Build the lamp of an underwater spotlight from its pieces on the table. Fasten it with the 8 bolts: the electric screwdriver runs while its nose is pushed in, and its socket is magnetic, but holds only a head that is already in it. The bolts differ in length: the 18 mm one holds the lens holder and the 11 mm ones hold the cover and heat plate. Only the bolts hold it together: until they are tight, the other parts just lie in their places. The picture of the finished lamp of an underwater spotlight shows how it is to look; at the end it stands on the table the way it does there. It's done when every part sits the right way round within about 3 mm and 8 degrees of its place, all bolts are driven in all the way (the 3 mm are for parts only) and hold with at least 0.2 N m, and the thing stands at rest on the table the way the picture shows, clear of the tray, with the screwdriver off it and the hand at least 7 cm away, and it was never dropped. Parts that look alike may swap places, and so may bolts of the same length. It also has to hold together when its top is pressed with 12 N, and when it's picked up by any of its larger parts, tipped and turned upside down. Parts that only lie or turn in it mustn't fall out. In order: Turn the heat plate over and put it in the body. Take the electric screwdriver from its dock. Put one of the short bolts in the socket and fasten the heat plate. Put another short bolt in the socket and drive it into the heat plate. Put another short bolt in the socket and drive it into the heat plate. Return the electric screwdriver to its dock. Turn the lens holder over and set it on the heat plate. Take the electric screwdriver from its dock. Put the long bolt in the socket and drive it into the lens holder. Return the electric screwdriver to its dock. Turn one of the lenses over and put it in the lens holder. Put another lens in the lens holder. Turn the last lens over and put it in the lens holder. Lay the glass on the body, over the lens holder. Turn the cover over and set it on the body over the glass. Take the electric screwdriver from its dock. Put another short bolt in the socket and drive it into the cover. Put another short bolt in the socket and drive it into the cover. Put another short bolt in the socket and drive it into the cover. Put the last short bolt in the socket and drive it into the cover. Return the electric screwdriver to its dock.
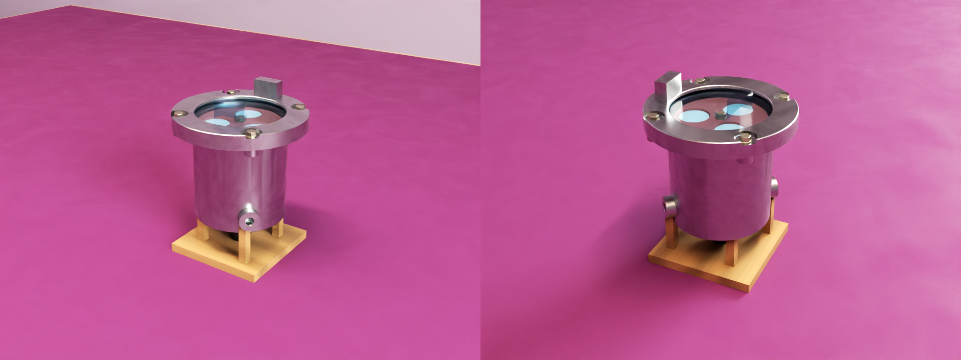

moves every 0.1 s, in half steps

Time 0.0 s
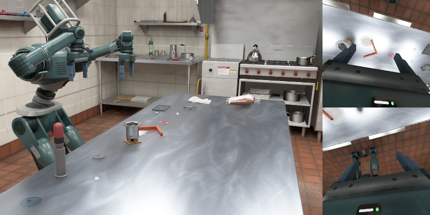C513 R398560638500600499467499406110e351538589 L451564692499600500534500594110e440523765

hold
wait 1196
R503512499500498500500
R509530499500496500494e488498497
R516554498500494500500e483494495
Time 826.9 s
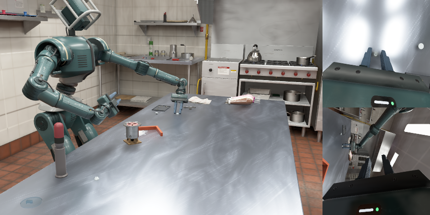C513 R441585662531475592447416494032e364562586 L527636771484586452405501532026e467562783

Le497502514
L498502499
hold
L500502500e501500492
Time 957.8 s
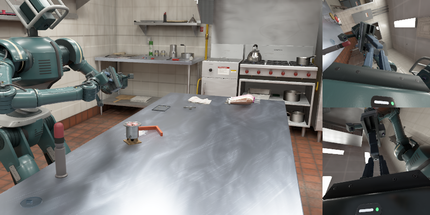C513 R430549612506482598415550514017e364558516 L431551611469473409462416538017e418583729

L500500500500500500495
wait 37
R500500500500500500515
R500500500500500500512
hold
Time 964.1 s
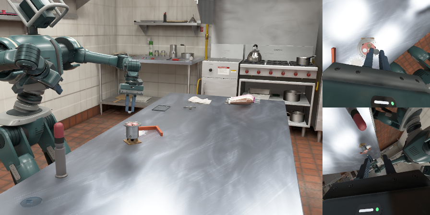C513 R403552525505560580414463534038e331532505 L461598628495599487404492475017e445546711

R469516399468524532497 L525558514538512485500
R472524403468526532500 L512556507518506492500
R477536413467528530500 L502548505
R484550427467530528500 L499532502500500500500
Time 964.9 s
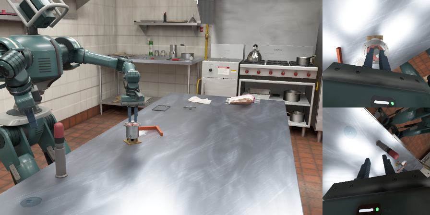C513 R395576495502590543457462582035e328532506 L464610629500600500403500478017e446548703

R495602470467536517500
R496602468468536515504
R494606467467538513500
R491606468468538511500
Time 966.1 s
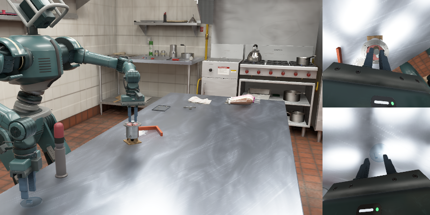C513 R392629483500600500509500600039e329540506 L464610629500600500403499478017e446549703

R500512500
hold
R500500500
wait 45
L500502500
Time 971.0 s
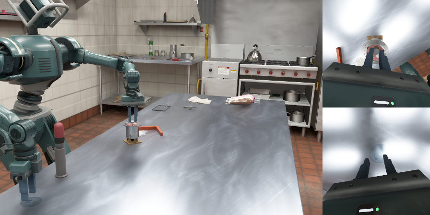C513 R392630483500600500509500600039e330541506 L464610629500600500403499478017e446549703

L500508500
L500512500
L503512499
L503510499
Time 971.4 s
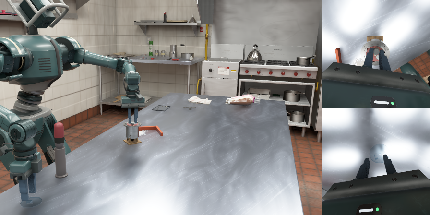C513 R392630483500600500509500600039e330541506 L464612629499600499403499478017e446549703

L501510498
L500510500
L500508500
L499506502
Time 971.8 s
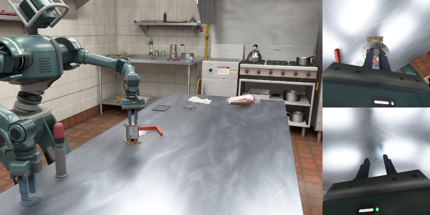C513 R392630483500600500509500600039e330541506 L464614629500600499403499478017e446550702

L500504500
L500504500
L500506500
L500508500
L500500500
hold
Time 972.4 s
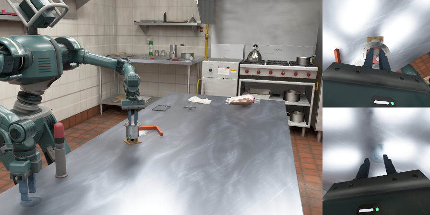C513 R392630483500600500509500600039e330541506 L464614629500600500403500478017e446550702

hold
hold
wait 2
L500500500500500500515
L500500500500500500506
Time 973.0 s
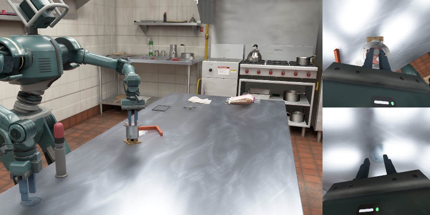C513 R392630483500600500509500600039e330541506 L464614629499600499403499478020e446551703

hold
hold
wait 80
L500488500
L500470500
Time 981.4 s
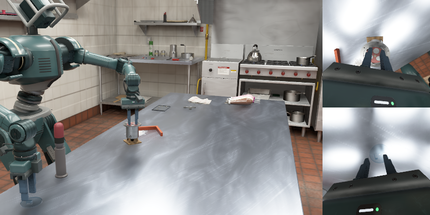C513 R392630483500600500509500600039e330541506 L464613629499600499403499478023e446550703

L498450510500502500500
L492440525
L484442550500506500500
L477450573500510500500
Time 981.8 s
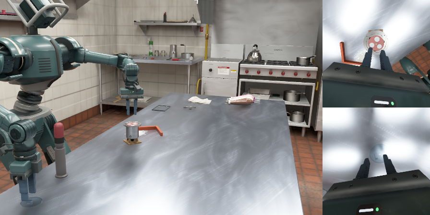C513 R392630483500600500509500600039e330541506 L462601636500600499402500481023e446545709

L471458590502510501500
L468460595502510501500
L467462592501512503500
L471462588499512502500
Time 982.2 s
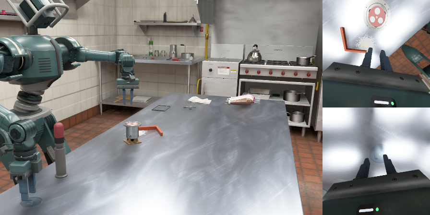C513 R392630483500600500509500600039e330541506 L455593656500600499401500489023e439541727

L473464584500512500500
L475464585502510501500
L478466575502510501500
L482474562501508503500
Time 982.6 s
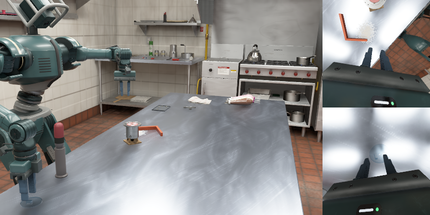C513 R392630483500600500509500600039e330541506 L450585672500600499400500496023e429537743

L487482544
L491490529500502500500
L495494513500502500500
hold
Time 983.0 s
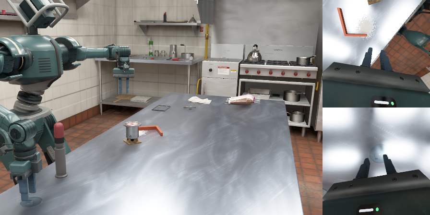C513 R392630483500600500509500600039e330541506 L448583677500600499400500498023e423535749

hold
hold
hold
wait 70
R500500500500500500493
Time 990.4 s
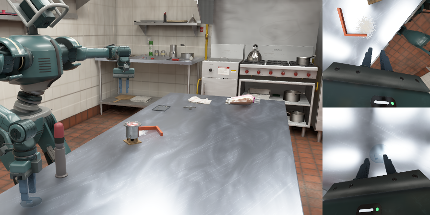C513 R392630483500600500509500600039e330541506 L449583677499600500400499498023e423535749

R500504500
R500510500500502500488
R500518500
R500520500501502498500
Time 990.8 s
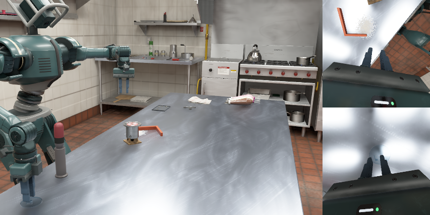C513 R392633483500600500509500600022e331542506 L449583677499600500400499498023e423535749

R500522500
R498520499
R500512500
R500504500
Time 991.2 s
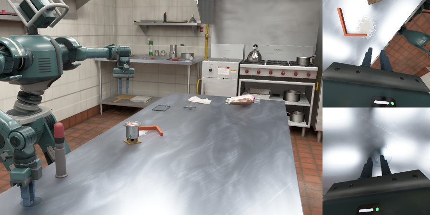C513 R392636483500600501510499600022e332543506 L449583677499600500400499498023e423535749

hold
R500500500500500500478
hold
hold
hold
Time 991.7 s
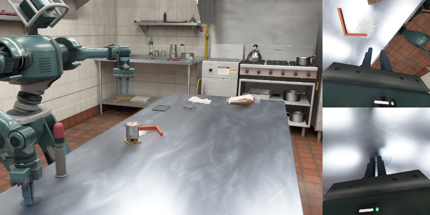C513 R392636483500600500510499600008e332543506 L449583677499600500400499498023e423535749

hold
hold
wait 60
R500490500
R500472500
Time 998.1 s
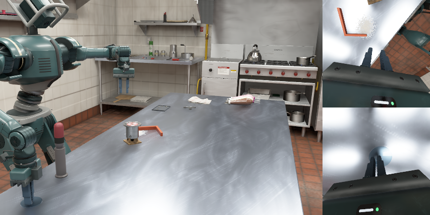C513 R392636483500600501510499600007e331543506 L449583677499600500400499498023e423535749

R506448500500504500500
R513426505500514500500
R528414511500534500500
R546416514500560500500
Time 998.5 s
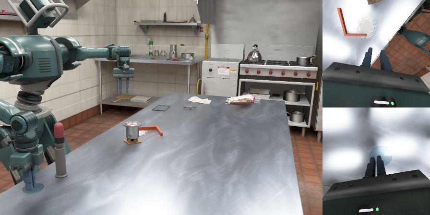C513 R394624484501600500517500599007e328539506 L449583677499600500400499498023e423535748

R560416517502580501500
R562420518501586503500
R555428518499578502500
R548438515500566500500
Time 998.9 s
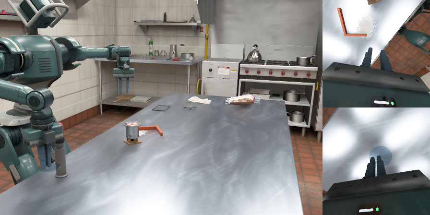C513 R407605488500600500571500570007e335537506 L449583677499600500400499498023e423535748

R534456512500548500500e526486500
R522472509500532500500
R513486505500518500500
hold
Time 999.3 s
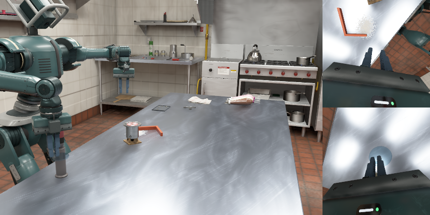C513 R412598490501600499587500549007e339535506 L449583677499600499400499498023e423536748

hold
hold
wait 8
B500501500
B500503500
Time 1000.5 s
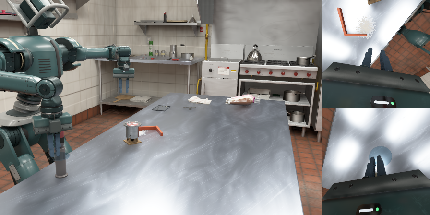C513 R413598490501600500587500549007e340535506 L449583677499600500400499498023e423536749

B500506500
B500508500
B500511500
B500513500
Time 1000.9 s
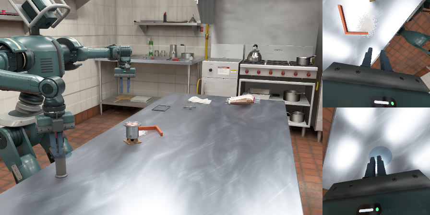C513 R414598493501600500587500549007e341535509 L450583680499600500400499498023e424536752

B499515500
B499517500
B499520500
B500522500
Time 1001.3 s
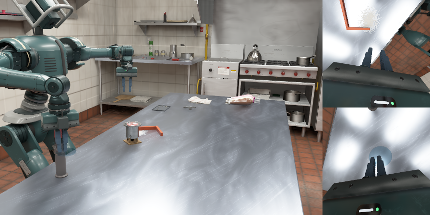C513 R416598501501600500587500549007e343535516 L452583688499600500400499498023e427536758

B500524500
B500526500
B499527500
B499529500
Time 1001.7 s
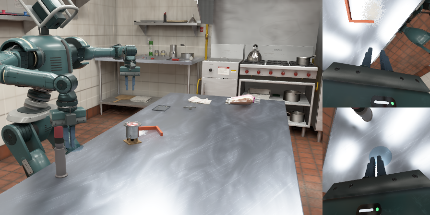C513 R420598511501600500587500549007e346535526 L456583699499600500400499498023e430536769

B499531500
B500533500
B500535500
B499535500
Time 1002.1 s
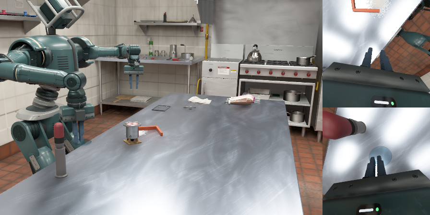C513 R424598524501600500587500549007e350535539 L460583712499600500400499498023e434536781

B499536500
B499538500
B499539500
B499540500
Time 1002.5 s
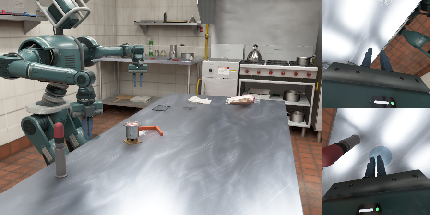C513 R429598540501600500587500549007e355535554 L465583727499600500400499498023e439536797

L499500502 B499540500
B499540500
B499541500
B499541500
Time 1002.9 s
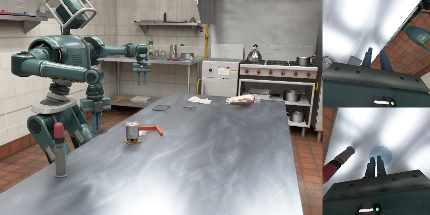C513 R434598556501600500587500549007e360535570 L470583744499600500400499498023e444536813

B499542500
B499542500
B499542500
B500542500
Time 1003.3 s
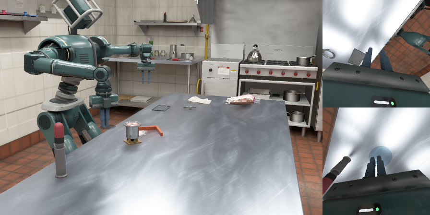C513 R440598573501600500587500549007e366535587 L476583761499600500400499498023e450536830

B500541500
B499540500
B499539500
B499539500
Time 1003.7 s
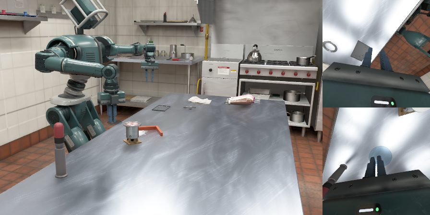C513 R445598589501600499587500549007e371535603 L481583777499600499400499498023e455536846

B499538500
B499537500
B499535500
B499534500
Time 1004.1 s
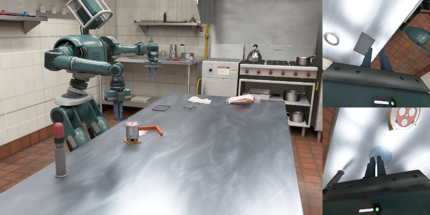C513 R450598604501600499587500549007e376535618 L486583791499600499400499498023e460536861

B499533500
B500532500
B500530500
R500500500 B500528500
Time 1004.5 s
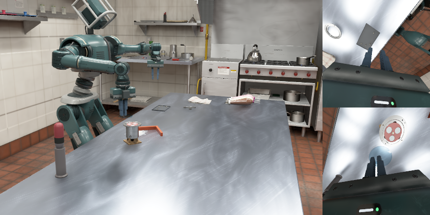C513 R454598616501600499587500549007e381535631 L490583804499600499400499498023e464536874

B499526500
B499524500
B499522500
B500520500
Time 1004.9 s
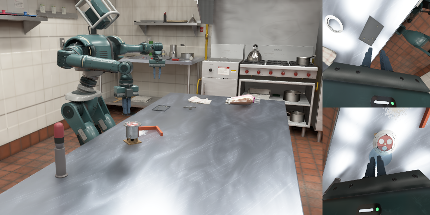C513 R457598626501600499587500549007e384535641 L493583813499600499400499498023e467536884

B500518500
B500516500
B499514500
B499511500
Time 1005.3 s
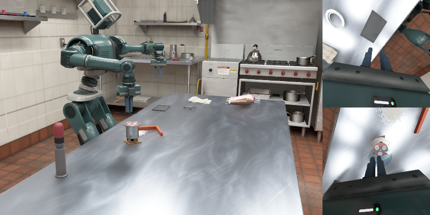C513 R459598632501600499587500549007e386535647 L495583819499600499400499498023e470536890

B500509500
B500506500
B500504500
hold
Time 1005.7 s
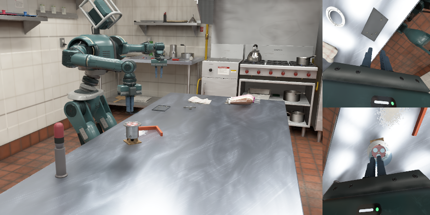C513 R460598634501600499587500549007e387535650 L496583822499600499400499498023e470536893

hold
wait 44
R500502500 L502500501500500500506
R501510498 L512506498
R499522497 L525514497498498499517
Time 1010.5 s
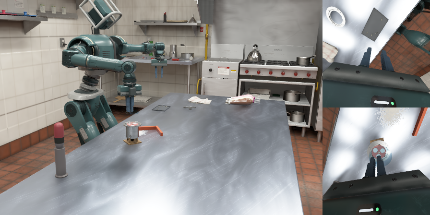C513 R460599634501600500587499549007e387535650 L497584822500600499400500498029e471536893

R499536497 L543528494496498500500
R497542497500498500500 L562538490494498500516
R499538497 L573544490494496500500
R499526497 L577544490494496500518
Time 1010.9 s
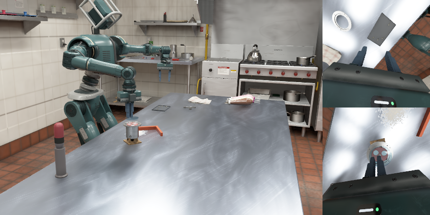C513 R460606633501600500587500549007e388538650 L506590820499600496400499497053e474538889

R499512497 L578544493494496498500
L581546491493498497518
L581546491493498497500
L581546491492496499518
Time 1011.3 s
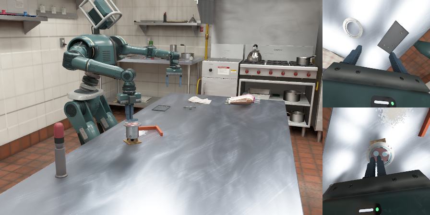C513 R459608633501600500587500550007e388538650 L525600818500600491400499494080e479543883

L579548491494496500500
L579548491494496498517
L575548491493496497500
L572546492493496497508
